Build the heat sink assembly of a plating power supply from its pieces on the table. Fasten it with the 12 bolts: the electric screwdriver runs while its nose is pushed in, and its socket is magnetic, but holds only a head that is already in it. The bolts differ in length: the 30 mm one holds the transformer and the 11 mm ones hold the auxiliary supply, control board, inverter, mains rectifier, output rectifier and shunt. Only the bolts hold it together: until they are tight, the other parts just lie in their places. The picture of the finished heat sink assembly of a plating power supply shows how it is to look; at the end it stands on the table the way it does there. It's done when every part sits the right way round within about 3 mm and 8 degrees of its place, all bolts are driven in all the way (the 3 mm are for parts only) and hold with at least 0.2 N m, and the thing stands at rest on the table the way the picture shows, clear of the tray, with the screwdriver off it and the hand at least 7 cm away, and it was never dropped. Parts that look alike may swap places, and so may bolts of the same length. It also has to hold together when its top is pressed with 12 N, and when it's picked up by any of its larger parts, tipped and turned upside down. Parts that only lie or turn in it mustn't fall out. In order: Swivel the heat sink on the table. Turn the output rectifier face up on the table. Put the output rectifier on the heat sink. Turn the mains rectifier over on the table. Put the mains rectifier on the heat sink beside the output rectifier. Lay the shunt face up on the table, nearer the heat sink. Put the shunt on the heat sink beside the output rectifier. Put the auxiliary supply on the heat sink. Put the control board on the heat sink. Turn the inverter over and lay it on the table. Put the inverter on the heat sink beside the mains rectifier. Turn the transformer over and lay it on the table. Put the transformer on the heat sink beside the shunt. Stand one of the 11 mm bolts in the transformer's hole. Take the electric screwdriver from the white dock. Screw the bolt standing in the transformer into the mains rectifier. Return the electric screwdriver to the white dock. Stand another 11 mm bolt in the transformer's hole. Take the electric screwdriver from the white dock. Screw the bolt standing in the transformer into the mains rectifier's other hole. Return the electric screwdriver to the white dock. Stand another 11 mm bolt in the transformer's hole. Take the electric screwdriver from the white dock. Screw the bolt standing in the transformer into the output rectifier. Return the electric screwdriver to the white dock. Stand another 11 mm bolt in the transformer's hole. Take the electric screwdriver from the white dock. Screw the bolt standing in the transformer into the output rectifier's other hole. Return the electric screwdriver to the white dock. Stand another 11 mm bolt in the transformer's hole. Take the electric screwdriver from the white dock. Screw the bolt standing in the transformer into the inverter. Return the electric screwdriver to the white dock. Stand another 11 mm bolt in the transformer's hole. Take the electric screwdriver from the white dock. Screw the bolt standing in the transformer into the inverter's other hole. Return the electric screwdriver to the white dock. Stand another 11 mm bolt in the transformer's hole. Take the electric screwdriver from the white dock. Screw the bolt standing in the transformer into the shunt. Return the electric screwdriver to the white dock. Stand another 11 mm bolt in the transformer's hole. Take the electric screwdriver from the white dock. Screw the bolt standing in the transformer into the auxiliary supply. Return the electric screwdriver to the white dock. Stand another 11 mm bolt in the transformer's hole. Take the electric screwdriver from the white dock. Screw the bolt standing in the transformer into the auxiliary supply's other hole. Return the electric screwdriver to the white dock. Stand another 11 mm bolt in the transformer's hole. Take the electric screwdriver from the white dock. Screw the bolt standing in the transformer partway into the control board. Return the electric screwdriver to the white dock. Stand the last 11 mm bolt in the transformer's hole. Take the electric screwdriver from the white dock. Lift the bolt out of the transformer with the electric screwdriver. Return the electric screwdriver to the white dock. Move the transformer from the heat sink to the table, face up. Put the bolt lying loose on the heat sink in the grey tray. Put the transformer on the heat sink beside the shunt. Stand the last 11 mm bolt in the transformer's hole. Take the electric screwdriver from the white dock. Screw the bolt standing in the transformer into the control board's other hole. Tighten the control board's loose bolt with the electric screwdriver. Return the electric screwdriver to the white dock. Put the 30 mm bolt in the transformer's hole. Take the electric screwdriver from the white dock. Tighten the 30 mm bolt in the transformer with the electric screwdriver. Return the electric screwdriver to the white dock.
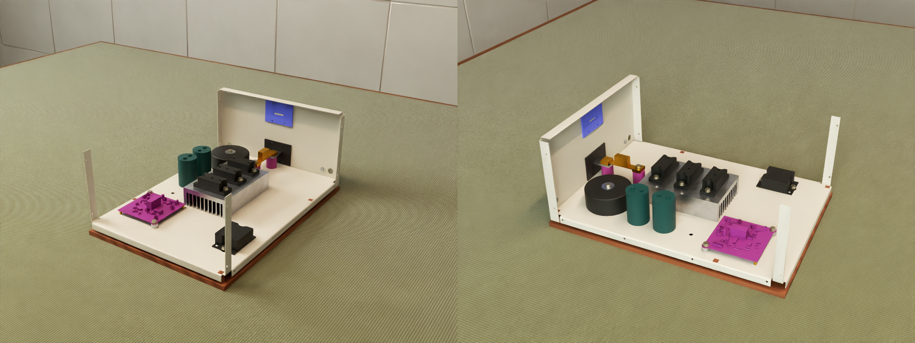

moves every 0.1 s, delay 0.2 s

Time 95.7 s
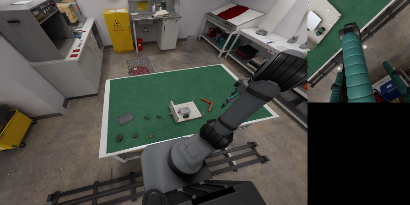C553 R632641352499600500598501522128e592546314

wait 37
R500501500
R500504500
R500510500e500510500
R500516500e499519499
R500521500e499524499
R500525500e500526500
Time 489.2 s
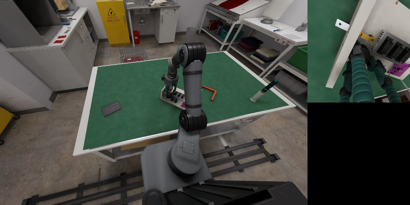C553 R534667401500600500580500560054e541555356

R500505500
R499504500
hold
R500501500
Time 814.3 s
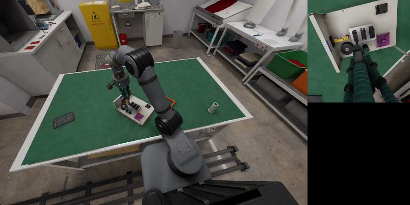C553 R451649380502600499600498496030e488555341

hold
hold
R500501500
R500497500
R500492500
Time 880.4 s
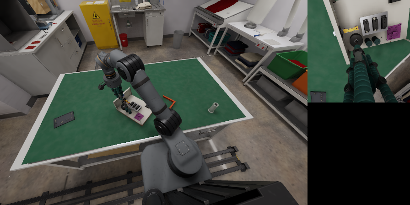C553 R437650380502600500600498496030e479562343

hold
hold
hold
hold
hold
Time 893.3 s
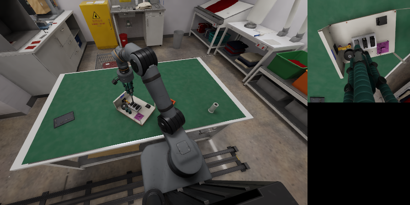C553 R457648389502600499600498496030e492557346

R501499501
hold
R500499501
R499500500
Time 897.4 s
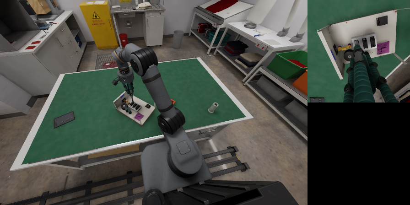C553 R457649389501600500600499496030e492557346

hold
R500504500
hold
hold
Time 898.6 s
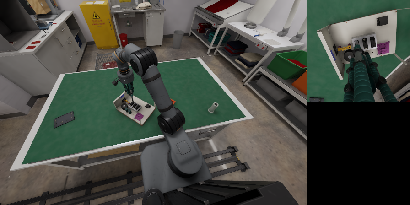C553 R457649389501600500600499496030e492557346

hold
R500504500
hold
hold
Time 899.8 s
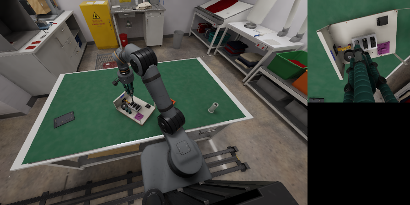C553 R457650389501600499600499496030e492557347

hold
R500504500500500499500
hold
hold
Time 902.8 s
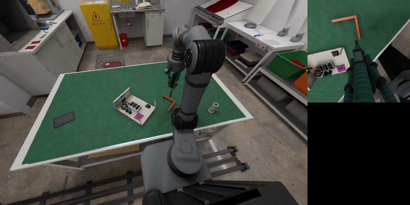C553 R537622382501600500600499496030e538540324

R550499495
R550499495
R550500495
R550500496
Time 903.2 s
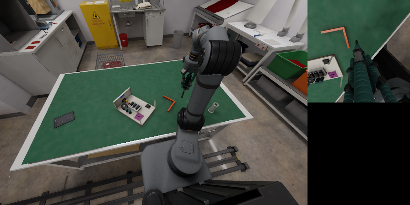C553 R559622380501600500600499496030e548540323

R550499496
R550499495
R550499495
R550500496
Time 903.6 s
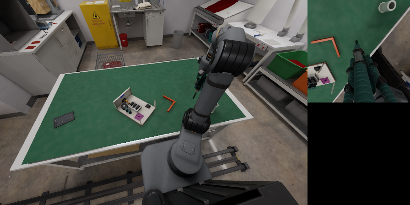C553 R581622378501600499600499496030e558541324

R549501497
R548505496
R547510495
R545515496
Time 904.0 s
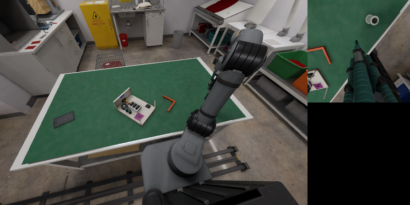C553 R601623377501600499600499496030e570543327

R542519496
R535523497
R525526498
R514528499
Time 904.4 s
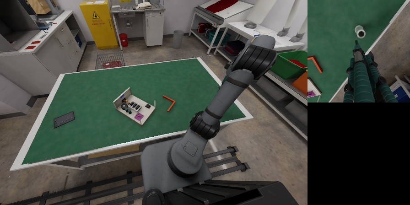C553 R621629375501600499600499496030e583548330

R505530500
R500530500
R499530500
R499528500
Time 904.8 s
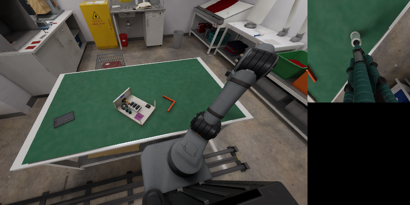C553 R629644374501600500600499496030e589551333

R499524501
R499519500
R499512500
R499507500
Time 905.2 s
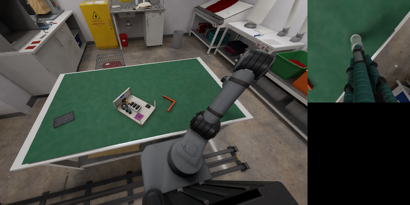C553 R628656375501600500600498496030e591554336

R500503500
R501501500
R501500500
hold
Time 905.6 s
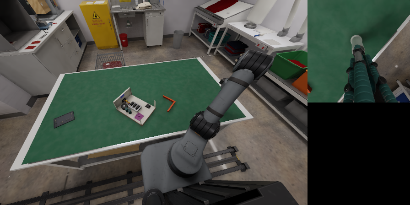C553 R628659375502600500600498496030e592555338

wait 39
R501501500500500500528
hold
hold
hold
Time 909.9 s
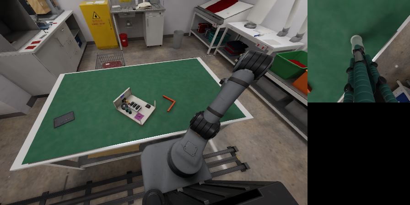C553 R629659375501600500600499496033e593555338

hold
hold
hold
hold
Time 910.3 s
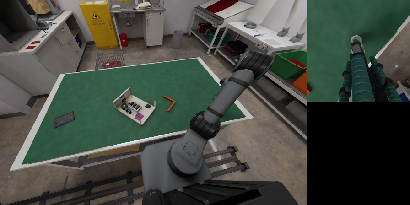C553 R629660375501600500600499496058e593556338

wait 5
R500498500
R500496500
R500489500
R500480500
R500469499
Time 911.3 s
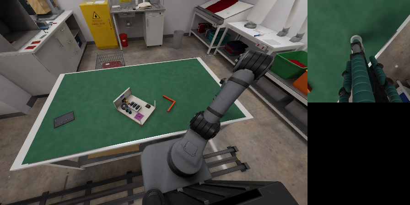C553 R628659375501600500600499496058e592555337

R500461499
R499458500
R497459500
R489463501500497500500
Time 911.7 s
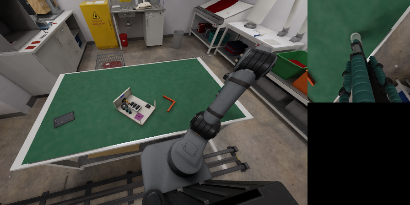C553 R628646374502600500600498496058e589552334

R479469501499494500500
R467477502499491500500
R458485502499488501500
R452492501499487501500
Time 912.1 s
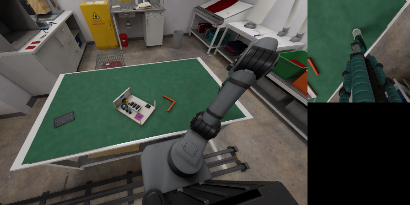C553 R624629375502600501600498500058e584548330

R450497501499487500500
R448500501499486500500
R449500501499486501500
R450499501499486501500
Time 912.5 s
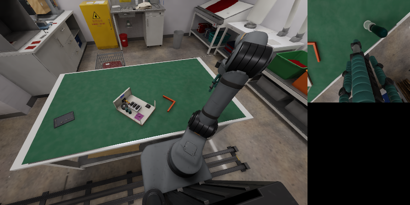C553 R604625375502600501598498519058e571543325

R450499501499487501500e481496491
R449501501499487501500
R450504501499487501500
R454507501499487501500
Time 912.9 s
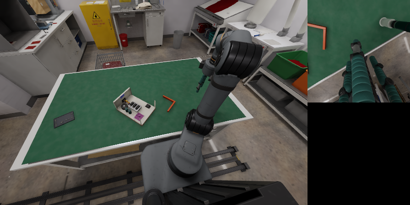C553 R581625375502600500592498539058e560540321

R459510500499489501500
R470510500500492501500
R481508500500495501500
R491504500
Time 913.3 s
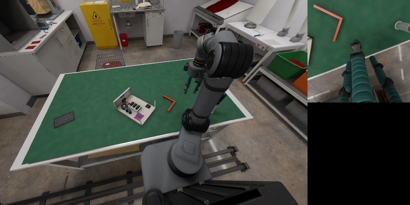C553 R561628375502600499583499556058e552540319

hold
R500500500
R500500500
hold
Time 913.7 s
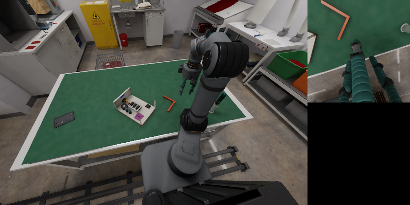C553 R556630375502600499580499560058e550540319

B500502500
B500507500
B500515500
B501524500
B501532500
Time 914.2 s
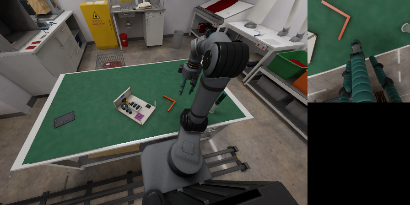C553 R556630375501600499580500560058e550540319

B500540500
B500547500
B501553500
B501558500
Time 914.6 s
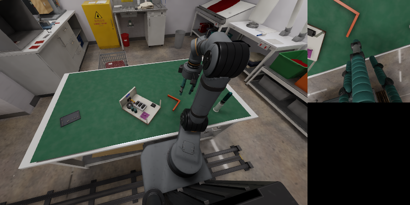C553 R556630375501600499580500560058e550540319

B500562500
B501565500
B501567500
B501569501
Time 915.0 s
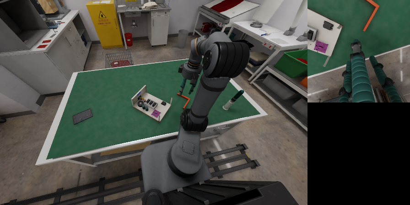C553 R556630375501600499580500560058e550540319

B501570501
B501569500
B501567500
B500564500
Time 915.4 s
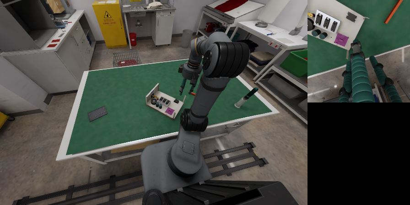C553 R556630375501600499580499560058e550540319

B501560500
B501555500
B501550500
B501543500
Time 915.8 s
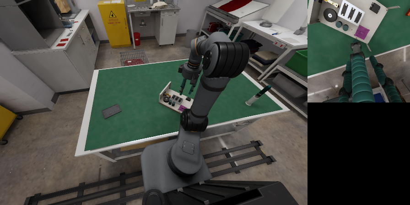C553 R556630376501600500580499560058e551540320

B500536500
B500528500
B500520500
B500512500
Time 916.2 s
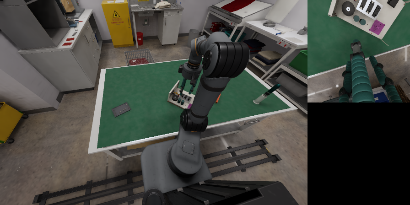C553 R556630375502600499580499560058e551540320

hold
hold
hold
hold
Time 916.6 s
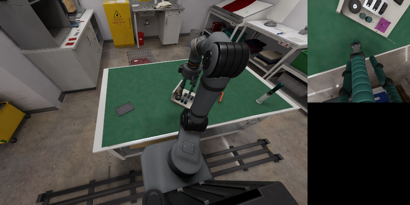C553 R556630375502600499580499560058e551540320

hold
hold
hold
hold
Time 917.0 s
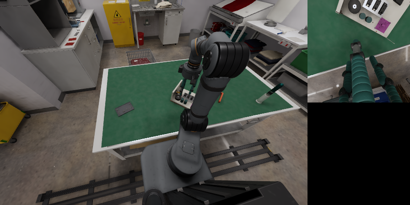C553 R556630375501600499580499560058e551540319

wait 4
R499501500500500500476
R494503500
R486505500
R475508500
R465512500
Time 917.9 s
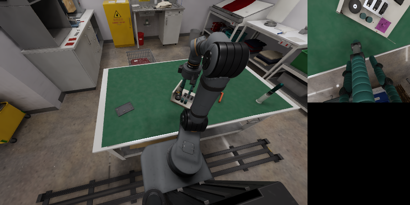C553 R555630375501600499580499560056e550540320

R458515501
R455517501
R454518501
R454518501
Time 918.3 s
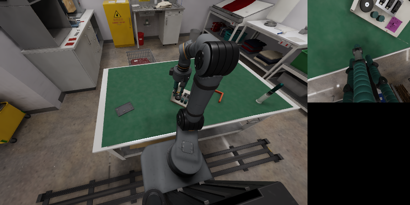C553 R543635375502600499580499560034e544540322

R454518501
R454517501
R453517501
R453518501
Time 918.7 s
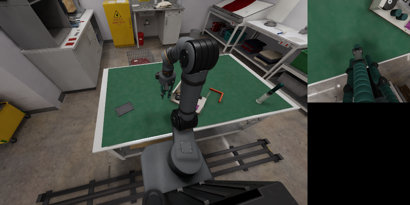C553 R521644376502600499580499560034e533541328

R453518501
R453518501501500502500
R454518501
R455517502
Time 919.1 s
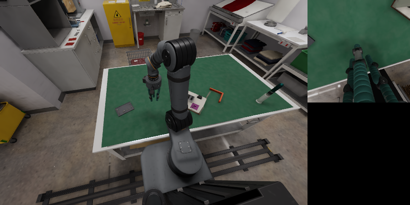C553 R500652376502600499580499560034e520544334

R454516501
R453516501
R453517501
R453517501
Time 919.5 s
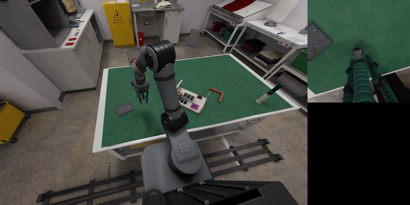C553 R480660376501600499581499559034e505549340

R453517501
R453518502
R454518502
R454518502
